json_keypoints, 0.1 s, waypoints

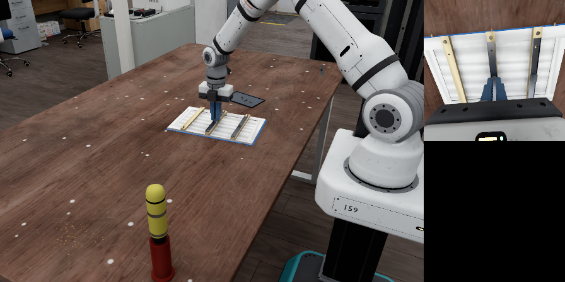R -162 -545 36, 0 0 -100, -11 99 0, 7. Base. Camera 856 -45 603, -77 -39 -51, -45 89 0
{"arm": {"points": [-162.0, -545.0, 156.2, -160.2, -558.2, 36.2, -163.0, -531.8, 36.2]}, "base": [0.0, 0.0, 0.000]}

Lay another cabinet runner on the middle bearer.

{"arm": {"points": [-161.1, -545.3, 152.2, -160.5, -555.0, 32.2, -162.7, -535.0, 32.2]}, "base": [-0.1, 0.0, 0.000]}
